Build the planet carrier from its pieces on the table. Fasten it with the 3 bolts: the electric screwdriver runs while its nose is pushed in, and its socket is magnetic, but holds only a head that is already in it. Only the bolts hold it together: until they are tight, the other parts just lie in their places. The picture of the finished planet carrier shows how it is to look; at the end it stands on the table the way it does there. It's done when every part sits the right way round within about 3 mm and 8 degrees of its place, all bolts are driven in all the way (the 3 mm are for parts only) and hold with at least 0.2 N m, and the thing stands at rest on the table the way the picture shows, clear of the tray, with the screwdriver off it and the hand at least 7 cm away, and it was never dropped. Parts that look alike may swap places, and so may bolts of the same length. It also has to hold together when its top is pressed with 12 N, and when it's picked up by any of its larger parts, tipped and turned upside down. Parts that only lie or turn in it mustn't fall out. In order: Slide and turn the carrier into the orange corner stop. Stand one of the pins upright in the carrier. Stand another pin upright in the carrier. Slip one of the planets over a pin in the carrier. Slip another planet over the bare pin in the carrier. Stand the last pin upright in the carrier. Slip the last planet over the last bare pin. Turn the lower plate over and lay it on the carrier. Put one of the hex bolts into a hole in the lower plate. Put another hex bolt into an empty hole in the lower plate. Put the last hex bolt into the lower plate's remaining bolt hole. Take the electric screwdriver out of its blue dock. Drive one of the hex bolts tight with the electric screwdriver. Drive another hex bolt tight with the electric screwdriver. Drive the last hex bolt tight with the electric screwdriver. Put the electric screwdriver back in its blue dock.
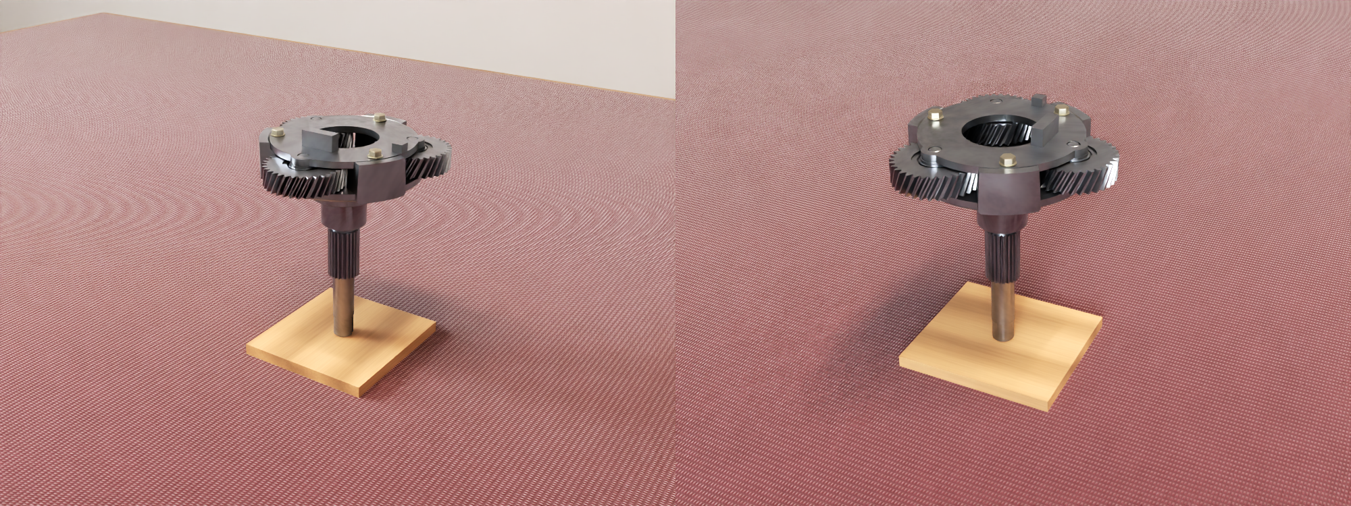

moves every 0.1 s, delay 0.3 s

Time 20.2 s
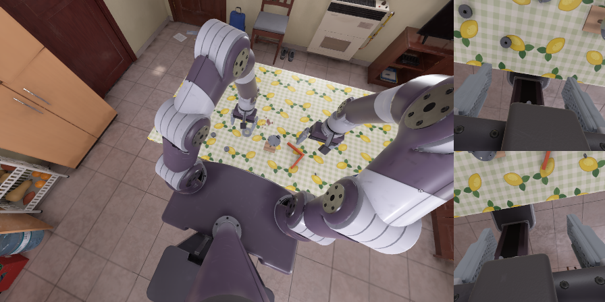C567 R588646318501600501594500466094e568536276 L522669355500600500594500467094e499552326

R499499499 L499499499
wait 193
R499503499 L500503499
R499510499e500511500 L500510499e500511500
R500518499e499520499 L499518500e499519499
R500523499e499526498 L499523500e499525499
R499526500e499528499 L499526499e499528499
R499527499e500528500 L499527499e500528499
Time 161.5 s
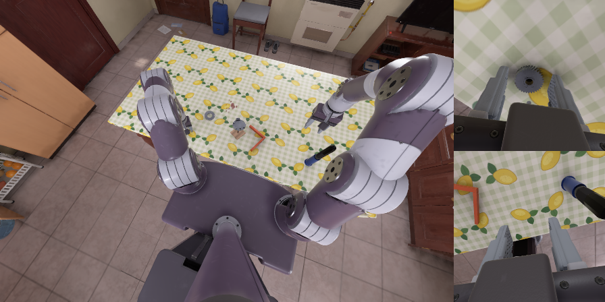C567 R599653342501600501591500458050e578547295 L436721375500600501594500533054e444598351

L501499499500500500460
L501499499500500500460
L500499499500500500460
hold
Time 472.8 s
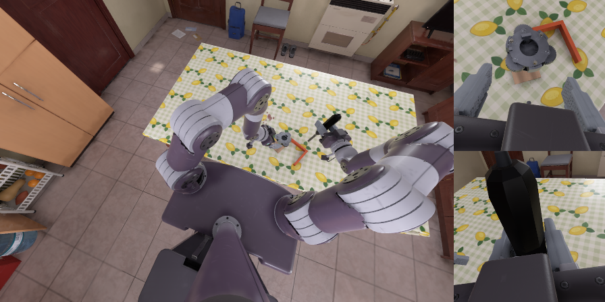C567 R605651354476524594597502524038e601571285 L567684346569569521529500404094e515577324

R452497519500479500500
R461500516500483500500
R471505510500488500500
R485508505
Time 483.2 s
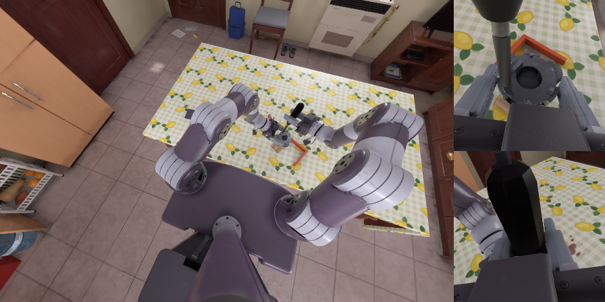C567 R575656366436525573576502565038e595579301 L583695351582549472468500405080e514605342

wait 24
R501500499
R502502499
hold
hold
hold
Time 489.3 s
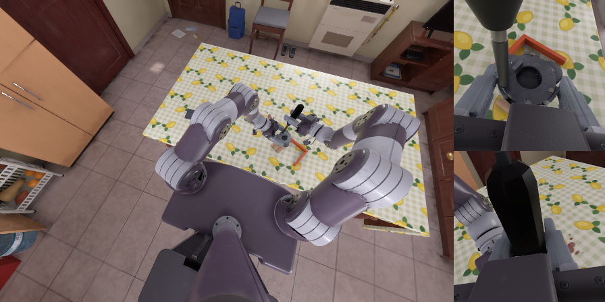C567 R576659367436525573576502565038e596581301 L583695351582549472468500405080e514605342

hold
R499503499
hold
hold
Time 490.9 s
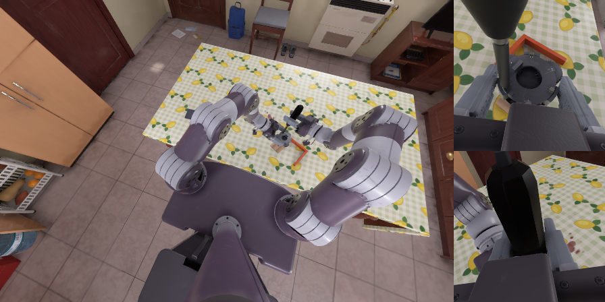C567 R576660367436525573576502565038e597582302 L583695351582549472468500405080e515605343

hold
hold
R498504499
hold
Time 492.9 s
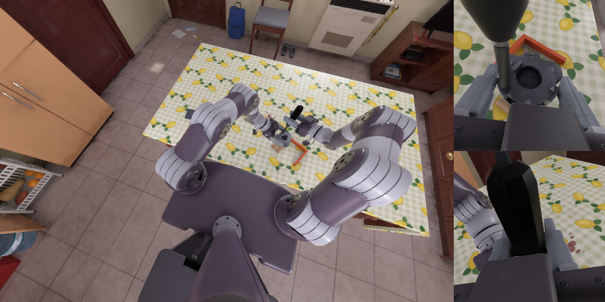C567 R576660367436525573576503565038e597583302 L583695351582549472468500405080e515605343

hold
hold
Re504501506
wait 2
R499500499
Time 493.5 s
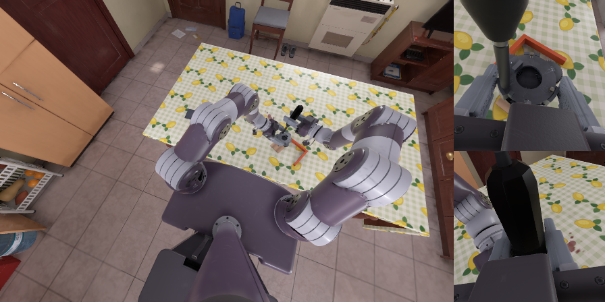C567 R576661367436525573576503565038e598583303 L583695351582549472468500405080e515606343

R499496499
R498491499
R498488497
R495488488
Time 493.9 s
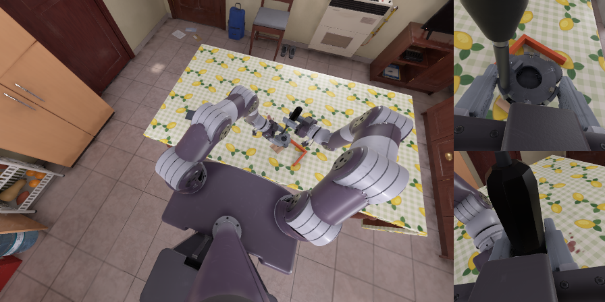C567 R576662367436525573576502565038e598584303 L583697351582549472468500405080e515608343

R492492479
R490496474
R490498475
R492501481
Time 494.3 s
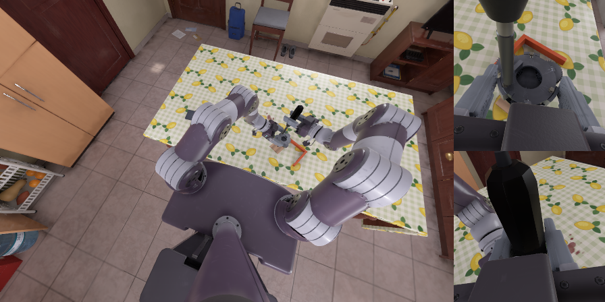C567 R575659363437525573576502565038e597579300 L583697351582549472468500405080e514608342

R495502488
R497501494
R498499497500500500500
hold
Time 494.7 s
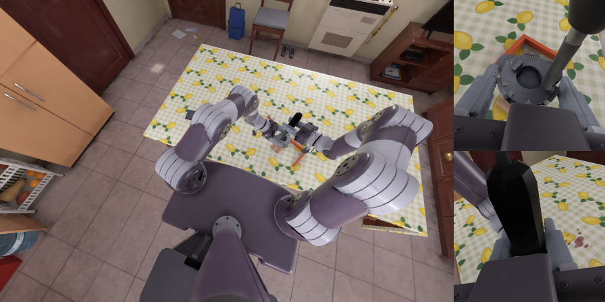C567 R572659354437525573576502565038e597578297 L583697351582549472468500405080e514608342

hold
hold
hold
hold
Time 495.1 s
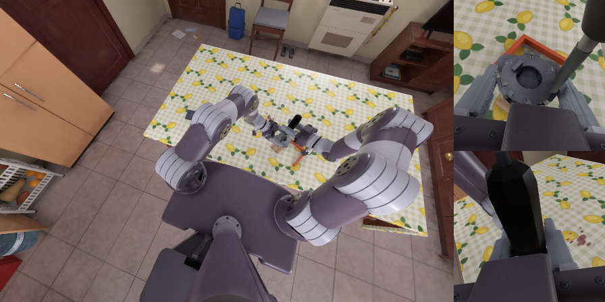C567 R571659353437525573576502565038e597578297 L583697351582549472468500405080e514608342

hold
hold
hold
hold
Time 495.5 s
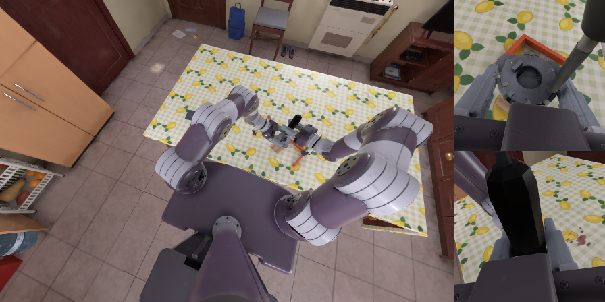C567 R571659354437525573576502565038e597578297 L583697351582549472468500405080e514608342

hold
hold
hold
hold
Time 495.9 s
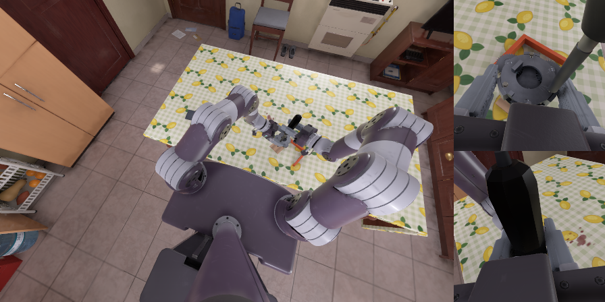C567 R571659354437525573576502565038e597578297 L583697351582549472468500405080e514608342

hold
hold
hold
hold
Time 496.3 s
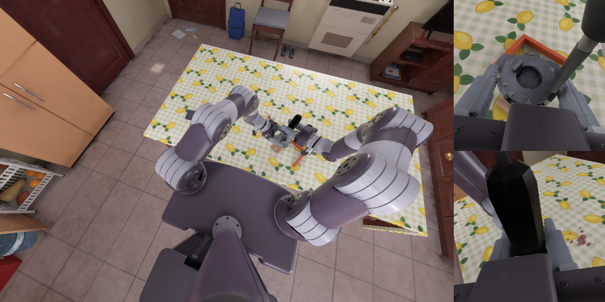C567 R571659354437525573576502565038e597578297 L583697351582549472468500405080e514608342

hold
hold
hold
hold
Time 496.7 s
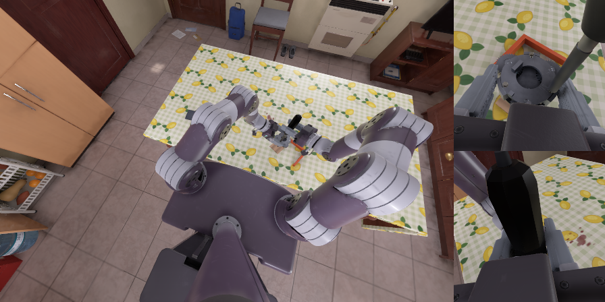C567 R571659354437525573576502565038e597578297 L583697351582549472468500405080e514608342

hold
hold
hold
L499499499
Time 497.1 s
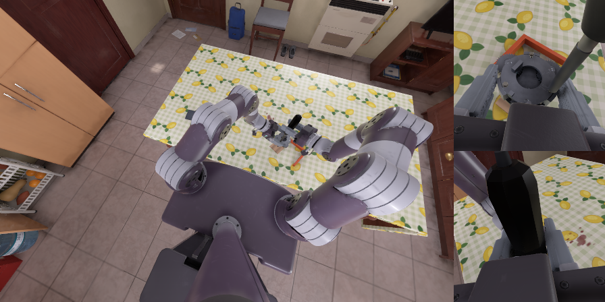C567 R571659354437525573576502565038e597578297 L583697351582549472468500405080e514608342

hold
hold
hold
hold
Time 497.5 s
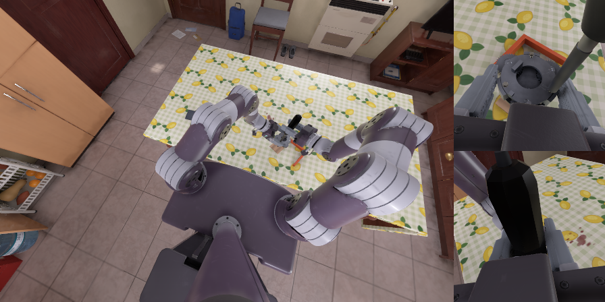C567 R571659354437525573576502565038e597578297 L583697351582549472468500405080e514607342

R499500499
R500502499
R500503499
R499503499
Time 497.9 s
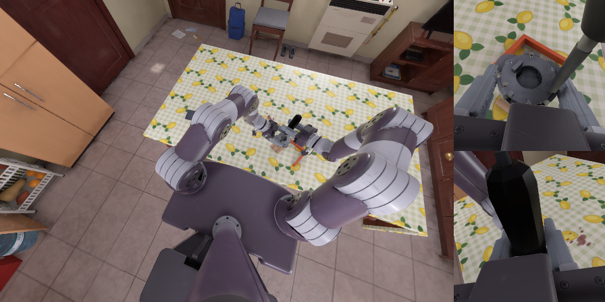C567 R571659354437525573576502565038e597578297 L583697351582549472468500405080e514608342

R498504499
hold
R499502499
R498502499
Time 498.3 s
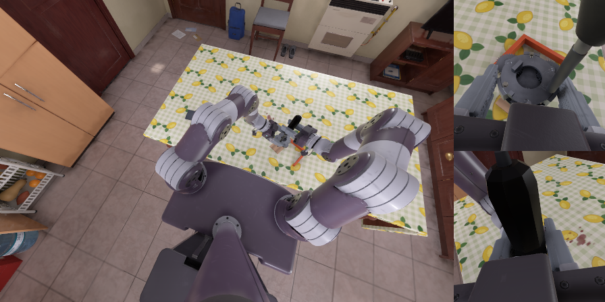C567 R572661354437525573576502565038e598580297 L583697351582549472468500405080e514608343

hold
R498502500
hold
R499502499
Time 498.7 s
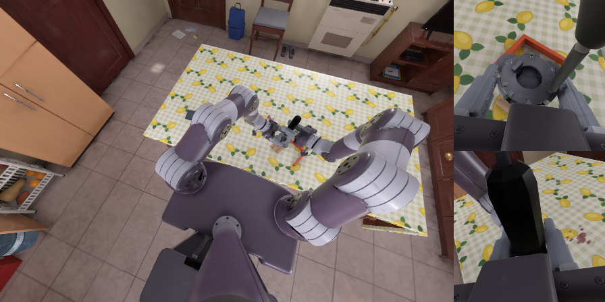C567 R572661354437525573576503565038e598580298 L583697351582549472468500405080e514608343

hold
hold
R499502499
R499503499
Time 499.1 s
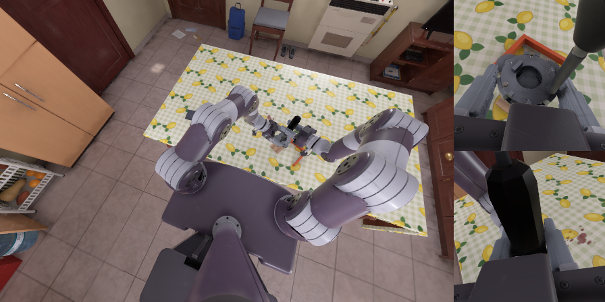C567 R572662354437525573576503565038e598580298 L583697351582549472468500405080e514608343

hold
hold
hold
R499503499
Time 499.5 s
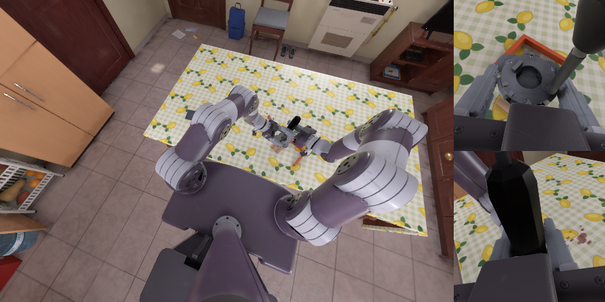C567 R572662354436525573576503565038e598581298 L583697351582549472468500405080e515608343

hold
hold
hold
hold
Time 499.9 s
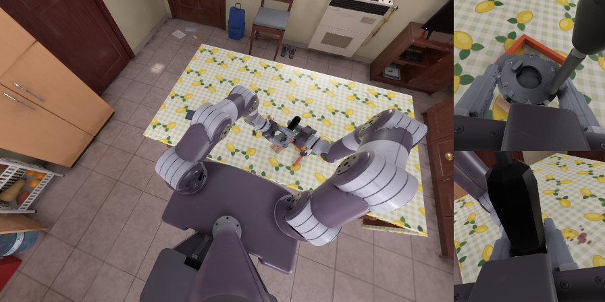C567 R572662354436524573576503565038e599581298 L583697351582549472468500405080e515608343

R499503500
hold
R498503499
hold
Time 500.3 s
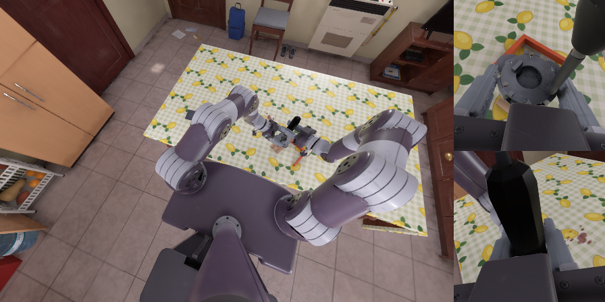C567 R572662354436525573576503565038e599581298 L583697351582549472468500405080e515608343

hold
hold
hold
R499503499
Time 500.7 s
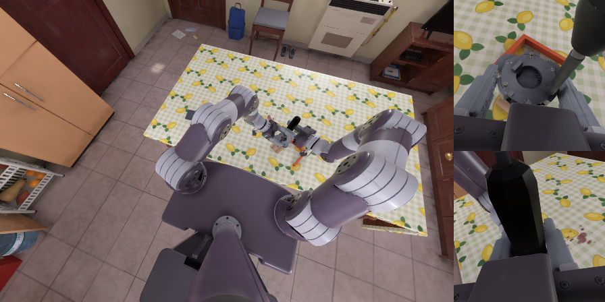C567 R572663354437525573576503565038e598581298 L583697351582549472468500405080e515608343

hold
hold
hold
hold
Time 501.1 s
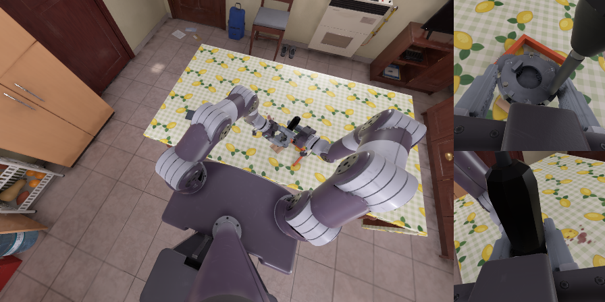C567 R572663354436525573576503565038e599581298 L583697351582549472468500405080e515608343

R499503500
hold
hold
R499503499
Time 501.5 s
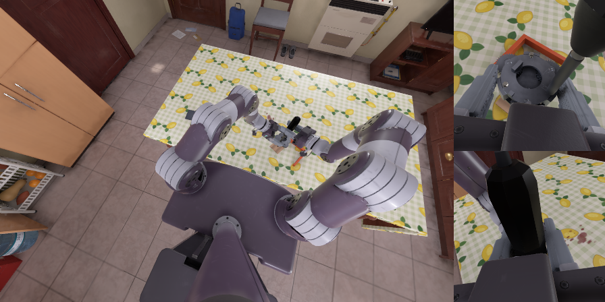C567 R572663354436525573576503565038e599581298 L583697351582549472468500405080e515608343

hold
hold
hold
hold
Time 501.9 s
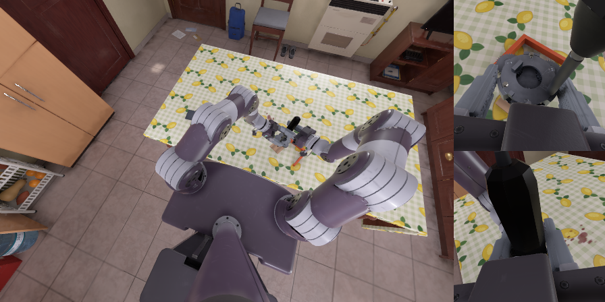C567 R572663354436525573575503566038e599582298 L583697351582549472468500405080e515608343

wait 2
Re504502506
hold
R499502500
R498499499
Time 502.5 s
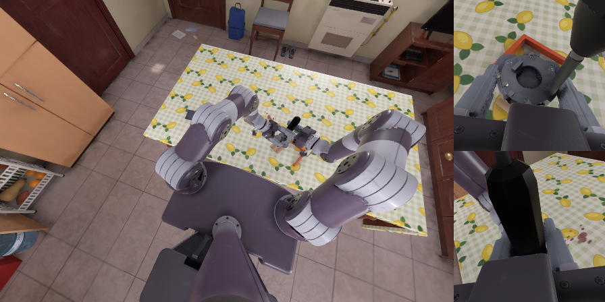C567 R572663354436525573576503565038e599582299 L583698351582549472468500405080e515608343

R498495499
R499490500
R502488500
R512488502
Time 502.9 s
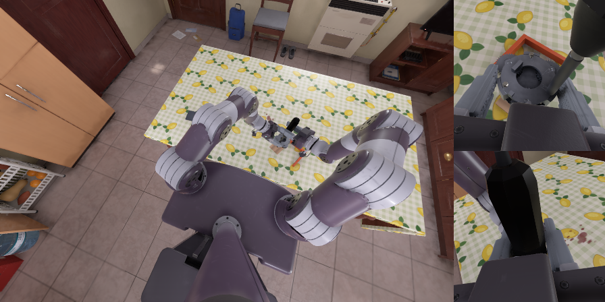C567 R572664354437525573576503565038e599582299 L583699351582549472468500405080e514610343

R521493504
R525497505
R524499504
R517500503
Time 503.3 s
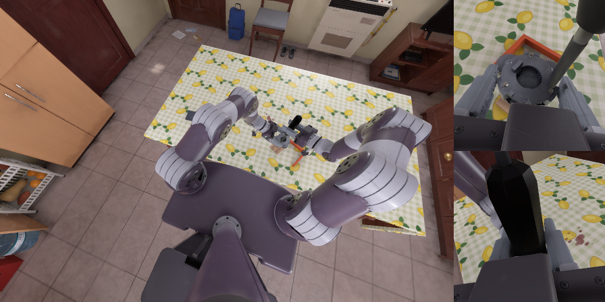C567 R575660354437525573576502565038e601580297 L583699351582549472468500405080e515609342

R509501501
R503500500
hold
hold
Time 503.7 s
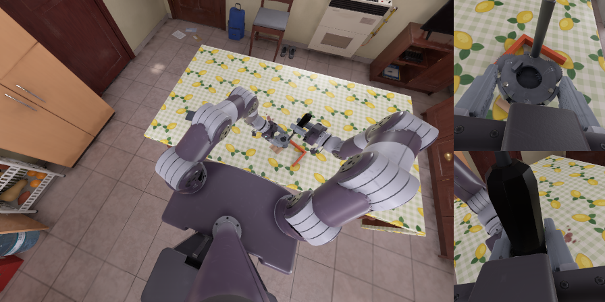C567 R584661356436525573576503565038e604582296 L582699351582550472468500405080e514609342

hold
hold
hold
hold
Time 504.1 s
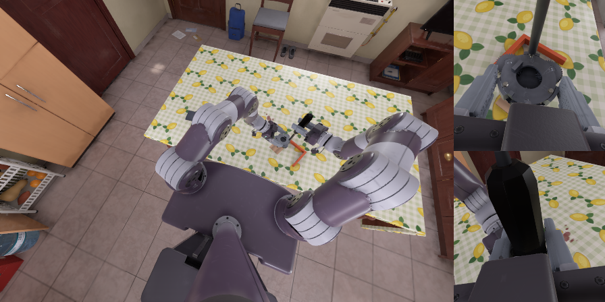C567 R585661357437525573576502565038e605582296 L582699351582549472468500405080e514609342

hold
hold
hold
hold
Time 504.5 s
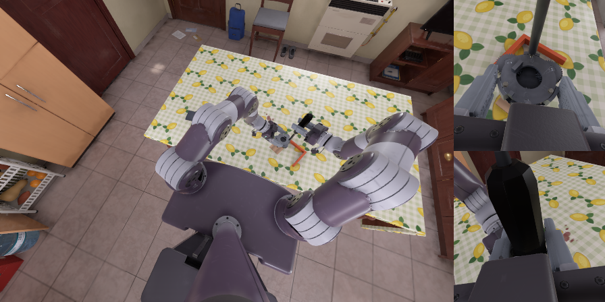C567 R585661357437525573576502565038e605582296 L582699351582549472468500405080e514609342

hold
hold
hold
hold
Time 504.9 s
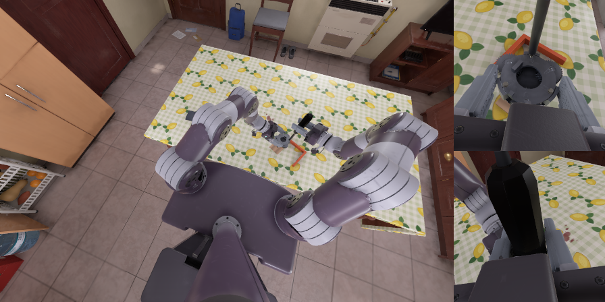C567 R585661357437525573576502565038e605582296 L582699351582549472468500405080e514609342

hold
hold
hold
hold
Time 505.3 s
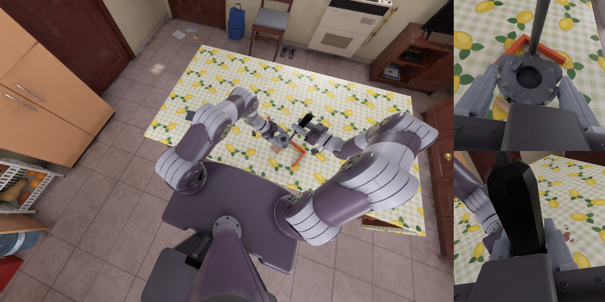C567 R585661357437525573576502565038e605582296 L582699351582549472468500405080e514609342

hold
hold
hold
hold
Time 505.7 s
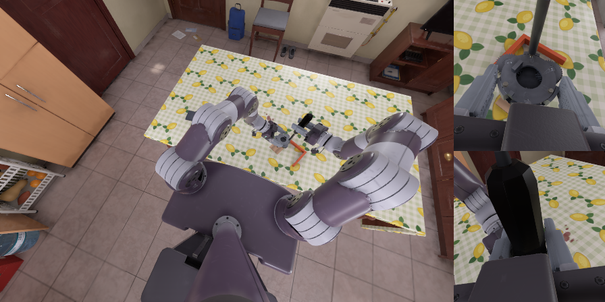C567 R585661357437525573576502565038e605582296 L582699351582549472468500405080e514609342

R499499499
R499501499
R500502499
R500503499
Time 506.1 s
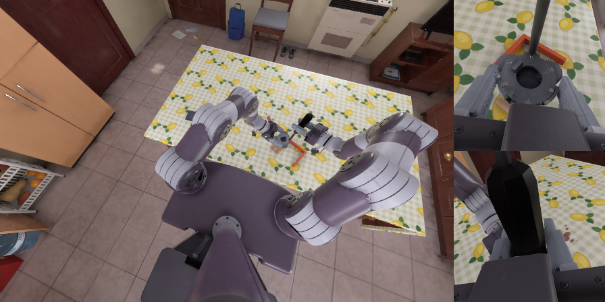C567 R585661357437525573576502565038e605582296 L582699351582549472468500405080e514609342

R499503499
R498504499
hold
R498502499
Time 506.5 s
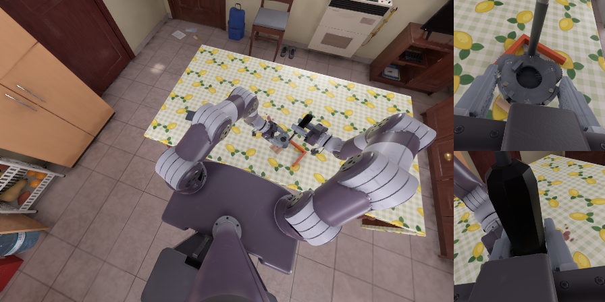C567 R585663357436525573576503565038e605584296 L583699351582549472468500405080e514610343

R498502499
R499502499
R499502499
R499502499
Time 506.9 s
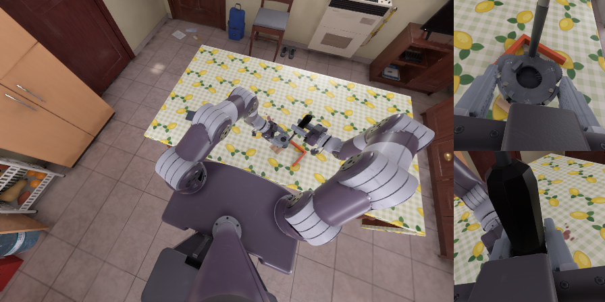C567 R585663357436525573576503565038e606584297 L583699351582549472468500405080e514610343

R498502499
R498502499
R498503499
hold
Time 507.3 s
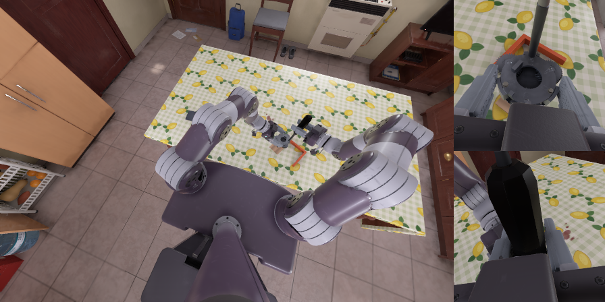C567 R585664357436525573576503565038e606585297 L583699351582549472468500405080e515610343

R499502499
hold
hold
R498503499
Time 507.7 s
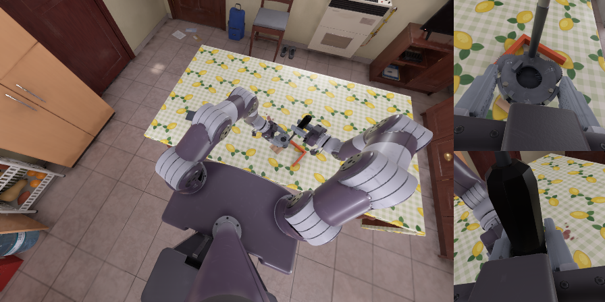C567 R585664357436525573576503565038e606585297 L583699351582549472468500405080e515610343

hold
hold
hold
R499503499
